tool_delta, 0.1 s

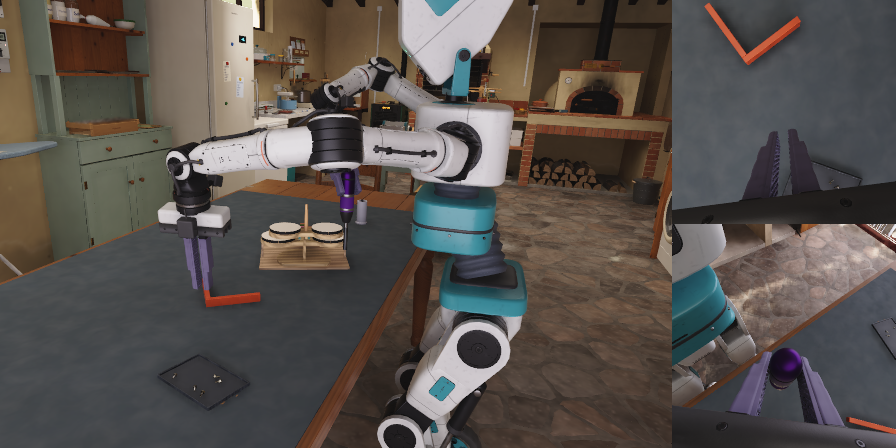R 41 267 1161, 26 80 -55, -91 0 -42, 35. L -260 420 929, 2 99 14, 99 0 -16, 13. Base. Camera 1311, 1 29 96, 100 -4 0

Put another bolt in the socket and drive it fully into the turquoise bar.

R500500500500500500490 L449500512500495503500 B500500500
